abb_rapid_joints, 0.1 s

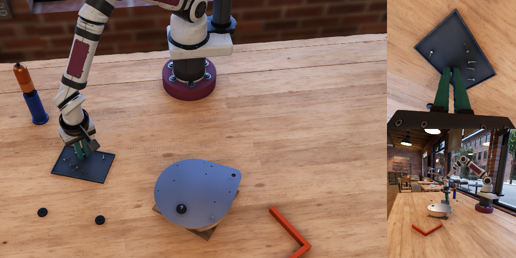R joints 46 47 99 -24 43 106, 260 -321 18, -13 -6 -99, 46 -89 0, 6. Camera 985 -111 954, -64 8 -77, 12 99 0
MoveAbsJ [46.3,46.9,98.9,-24.5,43.3,105.8], vmax, fine, tool0;
g_MoveTo 6.4;

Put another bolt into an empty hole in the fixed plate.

MoveAbsJ [45.8,44.4,98.2,-24.0,48.0,102.4], vmax, fine, tool0;
g_MoveTo 7.0;
